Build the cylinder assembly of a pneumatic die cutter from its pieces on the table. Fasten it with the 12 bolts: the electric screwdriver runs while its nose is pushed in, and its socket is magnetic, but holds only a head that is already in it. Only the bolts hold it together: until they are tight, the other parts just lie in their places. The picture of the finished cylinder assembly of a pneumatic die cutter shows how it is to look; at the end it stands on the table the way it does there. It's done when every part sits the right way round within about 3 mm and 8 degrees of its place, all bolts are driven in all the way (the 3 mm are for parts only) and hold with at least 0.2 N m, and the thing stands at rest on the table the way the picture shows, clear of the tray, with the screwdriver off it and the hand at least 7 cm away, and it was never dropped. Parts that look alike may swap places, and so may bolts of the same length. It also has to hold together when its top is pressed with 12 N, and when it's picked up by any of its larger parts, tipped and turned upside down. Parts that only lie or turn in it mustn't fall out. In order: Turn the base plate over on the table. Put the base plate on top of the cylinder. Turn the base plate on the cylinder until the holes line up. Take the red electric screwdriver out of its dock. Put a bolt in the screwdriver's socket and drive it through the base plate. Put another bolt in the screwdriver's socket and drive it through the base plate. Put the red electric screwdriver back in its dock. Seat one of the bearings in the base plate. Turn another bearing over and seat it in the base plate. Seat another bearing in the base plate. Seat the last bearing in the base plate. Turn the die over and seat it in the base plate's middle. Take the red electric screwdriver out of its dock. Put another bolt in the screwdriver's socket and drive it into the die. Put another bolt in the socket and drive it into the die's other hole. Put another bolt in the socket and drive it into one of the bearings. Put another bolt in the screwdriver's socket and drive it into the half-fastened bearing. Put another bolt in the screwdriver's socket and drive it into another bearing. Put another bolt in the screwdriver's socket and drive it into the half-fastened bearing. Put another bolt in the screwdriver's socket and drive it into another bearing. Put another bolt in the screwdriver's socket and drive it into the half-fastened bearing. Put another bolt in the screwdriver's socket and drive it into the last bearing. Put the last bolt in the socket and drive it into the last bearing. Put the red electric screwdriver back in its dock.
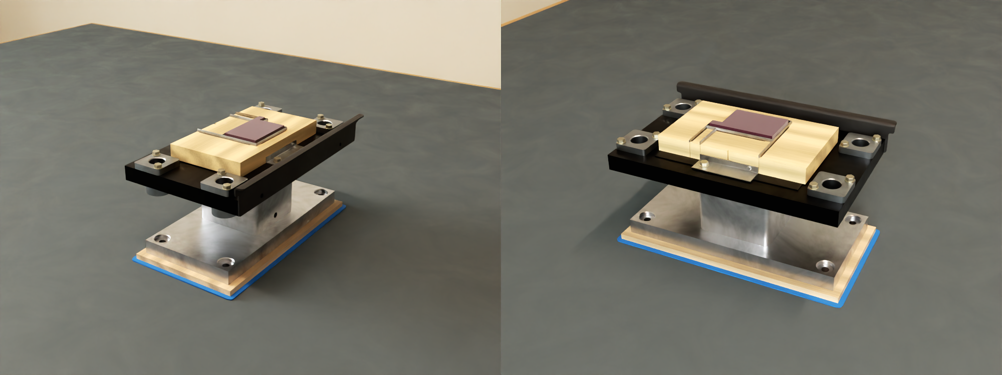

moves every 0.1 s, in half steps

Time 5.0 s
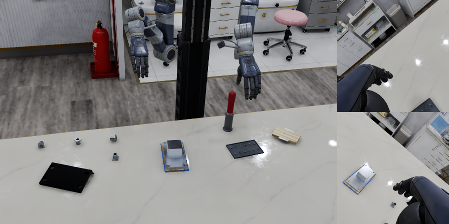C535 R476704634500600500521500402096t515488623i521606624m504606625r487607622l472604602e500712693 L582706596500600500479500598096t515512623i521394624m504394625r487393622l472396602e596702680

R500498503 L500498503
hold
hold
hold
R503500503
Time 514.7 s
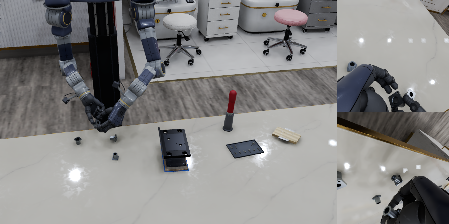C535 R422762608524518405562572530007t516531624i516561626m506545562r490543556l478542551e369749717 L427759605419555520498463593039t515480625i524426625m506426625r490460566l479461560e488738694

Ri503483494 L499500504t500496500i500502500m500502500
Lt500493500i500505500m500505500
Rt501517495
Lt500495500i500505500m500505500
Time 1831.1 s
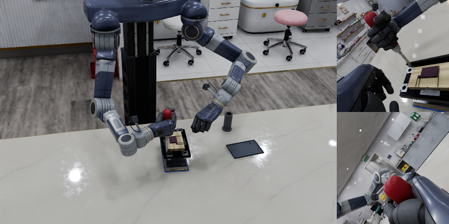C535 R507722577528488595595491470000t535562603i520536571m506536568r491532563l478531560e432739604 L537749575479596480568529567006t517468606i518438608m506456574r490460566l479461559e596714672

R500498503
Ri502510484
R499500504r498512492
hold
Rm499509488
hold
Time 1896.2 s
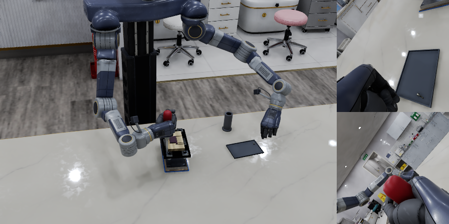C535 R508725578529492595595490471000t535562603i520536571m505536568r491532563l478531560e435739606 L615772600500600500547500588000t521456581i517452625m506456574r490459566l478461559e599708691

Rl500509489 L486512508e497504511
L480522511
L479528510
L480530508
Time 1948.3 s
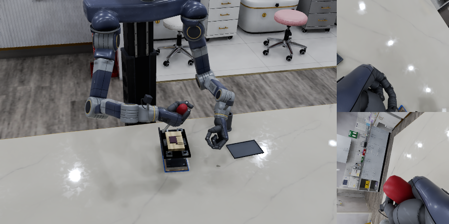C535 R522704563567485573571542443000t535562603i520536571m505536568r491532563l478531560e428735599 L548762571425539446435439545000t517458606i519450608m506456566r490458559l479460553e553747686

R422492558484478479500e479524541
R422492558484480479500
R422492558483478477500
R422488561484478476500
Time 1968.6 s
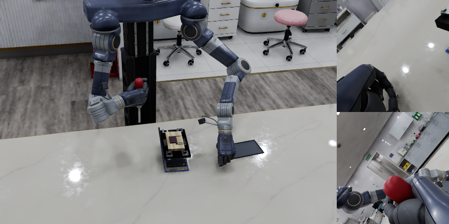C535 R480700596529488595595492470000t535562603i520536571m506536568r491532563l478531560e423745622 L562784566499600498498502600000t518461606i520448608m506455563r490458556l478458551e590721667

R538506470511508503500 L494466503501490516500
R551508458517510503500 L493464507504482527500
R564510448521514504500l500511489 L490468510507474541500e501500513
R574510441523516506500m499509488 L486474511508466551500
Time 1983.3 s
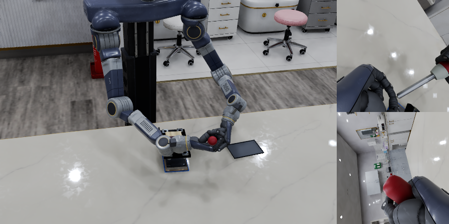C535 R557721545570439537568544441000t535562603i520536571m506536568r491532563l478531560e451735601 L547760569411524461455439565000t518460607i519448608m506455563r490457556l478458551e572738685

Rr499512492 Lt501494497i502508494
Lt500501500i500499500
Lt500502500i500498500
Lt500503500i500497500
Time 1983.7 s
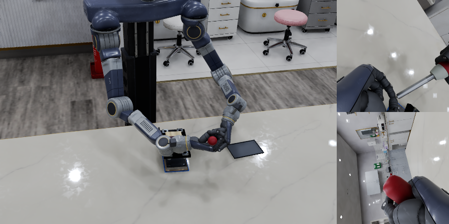C535 R557721545570439537568544441000t535562603i520536571m505536568r491533563l478531560e451735601 L547760568411524461455439565000t518461607i519447608m506455563r490457556l478458551e572738685

Rm500509488 Lt500505500i500496500
Lt500506501i499492500m500501505r500502503l500501501
Lt500504500m500502507r500502507l501502505
L499500501m500501508r500500505l500502504
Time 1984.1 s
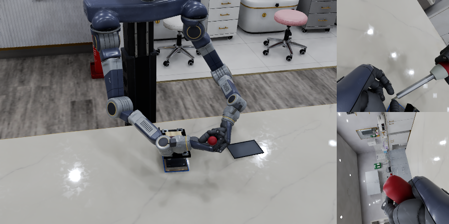C535 R557721545570439537568544441000t535562603i520536571m505536568r491533563l478531560e451735601 L547760568411524461455439565004t518467607i518439608m506457568r490459561l479460554e573738685

Lm500500506r500500503l501502504
Lm500500504r500500502l500501504
Rm501509488
Lm500500502r499500502l500500503
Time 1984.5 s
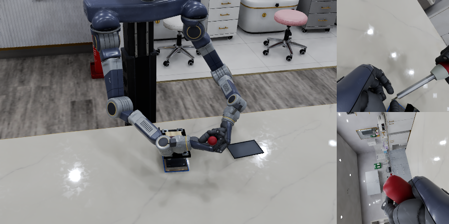C535 R557721545570439537568544441000t535562603i520536571m506536568r491533563l478531560e451735601 L548760568411524461455439565005t518467607i518438608m506457573r490459563l479461558e572738685

R497494500 Lr499500502
R497492497 Lr500500502
R496488496499498501500 L497500503
R490484496497496500500 L497502506r500501501
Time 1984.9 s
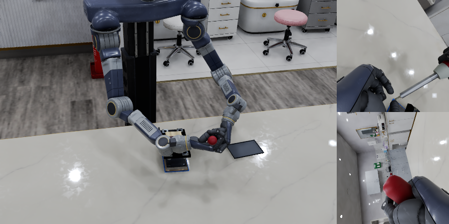C535 R557719544570439538569543442000t535562603i520536571m506536568r491533563l478531560e451734600 L547760569411524461455438565005t518467607i518438608m506457574r490459565l479461559e572738685

R480478506490492501500m500509488 L499504510497502497500r500501501
R469472520483484503500r498511491 L497504511494506494500
R455470537475476503500l499510489 L496500510492512489500e508494503
R443474551467468504500 L494496508486520480500
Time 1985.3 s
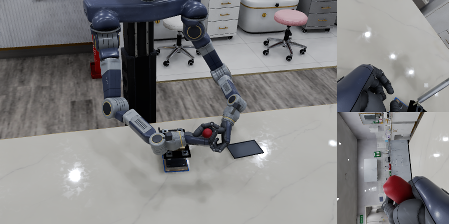C535 R549714550564447555576536446000t535562603i520536571m506536568r490532563l478531560e447734598 L547761571410528466456445571005t518467607i518438608m506457574r490460566l479461559e572738686

R436476561465464504500e462490479 L494492506479528473500
R435476565463464503500 L492486503473532467500
R431480561459466496500 L490482501473534465500
R426486554456470490500 L489482500475534466500
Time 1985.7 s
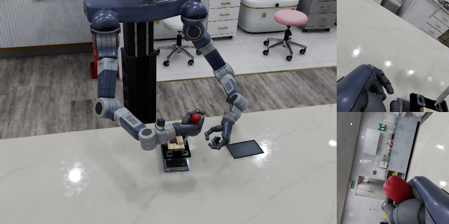C535 R534711564547467582588522458000t535562603i520536571m506536568r490532563l478531560e439733595 L546759571413545481465470589005t518467607i518438608m506457574r490460566l479461559e576736684

R424494545458476483500 L489482500473534467500
R424500539460480477500 L489484500472536466500e523482480
R429506531466484477500r499511492 L489484500472536463500
R439514524473486482500 L487484501472536463500
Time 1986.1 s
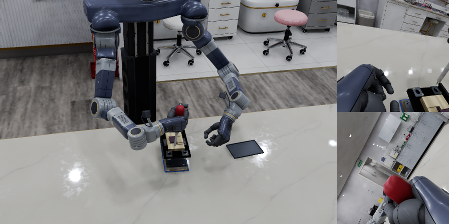C535 R518713572533485593594499467000t535562603i520536571m506536568r491532563l478531560e435734597 L544756571424564492486497599005t518467607i518438608m506457574r490460566l479461559e580733680

R458520514482490487500m499509488l500510488e487498499 L489484503472536463500
R477522508490496493500 L489484503470536465500
R490520504494498497500 L487482504472536466500
R499514504 L487484504475534466500
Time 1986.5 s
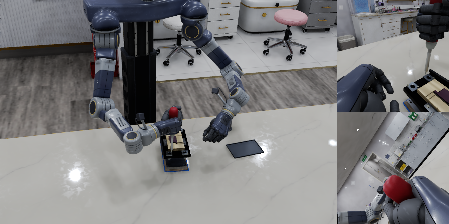C535 R514718573529489595595493470000t535562603i520536571m505536568r491532563l478531560e433734598 L542754572442581495516518597005t518467607i518438608m506457574r490460566l479461559e583730677

R500506503 L487484504475534466500e518480484
Rm500509488 L484486504472536466500
L484486504470536465500
L486486506472536463500
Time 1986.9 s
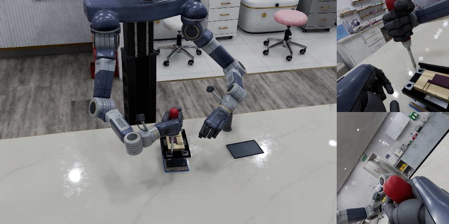C535 R514719573529489595595493470000t535562603i520536571m505536568r491532563l478531560e433734597 L540751572463592489547529584005t518467607i518438608m506457574r490460566l479461559e586726674

L487486507476532467500
Rr500511492 L490490504479528473500e514482489
L492492503483520480500
Rm501509488 L494494503489514486500
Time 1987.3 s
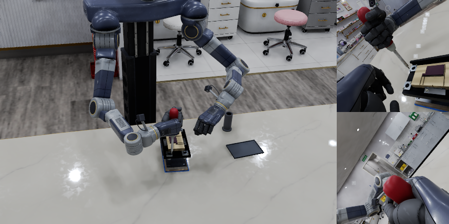C535 R514719573529489595595493470000t535562603i520536571m505536568r491532563l478531560e433734597 L539750572478596481566529569005t518467607i518438608m506457574r490460566l479461559e589723672

L497496503494508492500
hold
hold
Rr499511491
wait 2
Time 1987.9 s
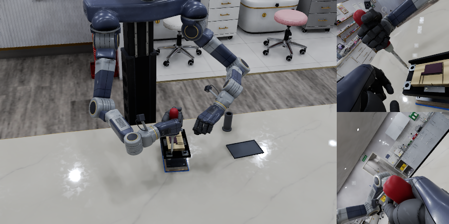C535 R514719573529489595595493470000t535562603i520536571m506536568r491532563l478531560e433734597 L539749572480596480569528567005t518467607i518438608m506457574r490460566l479461559e589723671

Rm500509488r498511492
Rl500511488
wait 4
Rm499509488
Ri502510484
hold
hold
hold
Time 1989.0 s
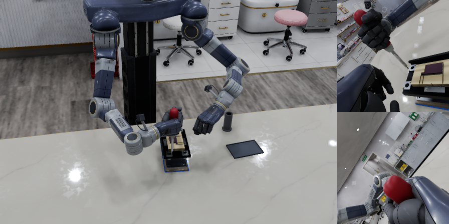C535 R514719573529489595595493470000t535562603i519536571m505536568r491532563l478531560e433734597 L539749572480596480569528567005t518467607i518438608m506457574r490460566l479461559e589723671

hold
Rm500509488
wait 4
Rm501509488
Rr499512492
hold
Rl499510489
hold
hold
Ri503510485r499511491
hold
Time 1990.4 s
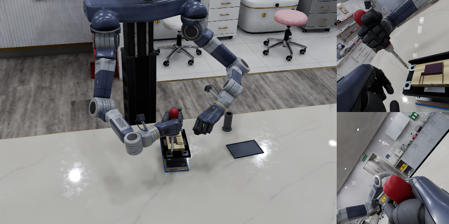C535 R514719573529489595595493470000t535562603i520536571m506536568r491532563l478531560e433734597 L539749572480596480569528567005t518467607i518438608m506457574r490460566l479461559e589723671

hold
Rm500508488
hold
Rl500510488
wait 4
Rm499509488
hold
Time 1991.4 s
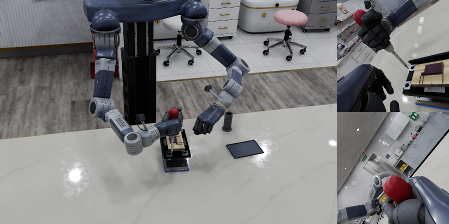C535 R514719573529489595595493470000t535562603i520536571m505536568r491532563l478531560e433734597 L539749572480596480569528567005t518467607i518438608m506457574r490460566l479461559e589723671

hold
hold
hold
hold
Rm500509488
Rr499512492
hold
hold
hold
Rm501509488
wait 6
Rm500509488
hold
Rl500511488
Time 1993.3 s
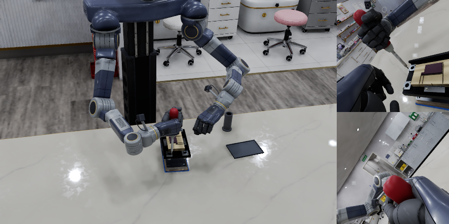C535 R514719573529489595595493470000t535562603i520536571m506536568r491533563l478531560e433734597 L539749572480596480569528567005t518467607i518438608m506457574r490460566l479461559e589723671

hold
hold
Rr499511491
hold
Rm499509488
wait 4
R499498501
R499502501m500509488
R500506503
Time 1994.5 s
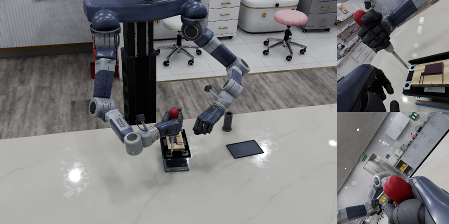C535 R514719573529489595595493470000t535562603i520536571m505536568r491532563l478531560e433734597 L539749572480596480569528567005t518467607i518438608m506457574r490460566l479461559e589723671

R500506503
R500504503
R499502504
hold
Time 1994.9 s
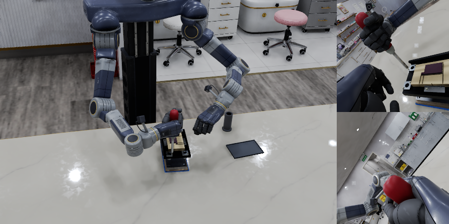C535 R514720573529489595595493470000t535562603i520536571m505536568r491532563l478531560e433734598 L539749572480596480569528567005t518467607i518438608m506457574r490460566l479461559e589723671

R500500503
Rr498511492l499510489
R500498503m501509488
R499498504 L499498501
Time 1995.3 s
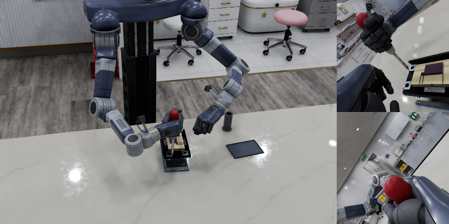C535 R514721573529490595595493470000t535562603i520536571m506536568r490532563l478531560e433734598 L539749573480596480569529567005t518467607i518438608m506457574r490460566l479461559e589723671

R496498504499500499500
R494498503
R493498501
R496498499
